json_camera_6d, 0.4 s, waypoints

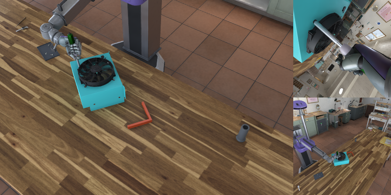R -352 -202 1562, 32 78 -54, 94 -18 29, 0, tips 35 64 102, 19 32 75, 6 29 74, -8 27 69, -18 29 64. Base. Camera 1344, 0 -63 -77
{"arm": {"position": [-0.352, -0.202, 1.562], "rotation": [-0.128, 0.601, 0.789, 0.940, -0.181, 0.291], "gripper": 0.000, "thumb": [0.035, 0.064, 0.102], "index": [0.019, 0.032, 0.075], "middle": [0.006, 0.029, 0.074], "ring": [-0.008, 0.027, 0.069], "little": [-0.018, 0.029, 0.064]}, "base": [0.000, 0.000, 0.000]}

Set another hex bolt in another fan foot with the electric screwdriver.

{"arm": {"position": [-0.348, -0.204, 1.563], "rotation": [-0.138, 0.604, 0.785, 0.937, -0.177, 0.301], "gripper": 0.000, "thumb": [0.034, 0.065, 0.101], "index": [0.019, 0.031, 0.073], "middle": [0.006, 0.029, 0.074], "ring": [-0.008, 0.026, 0.068], "little": [-0.016, 0.029, 0.057]}, "base": [0.000, 0.000, 0.000]}
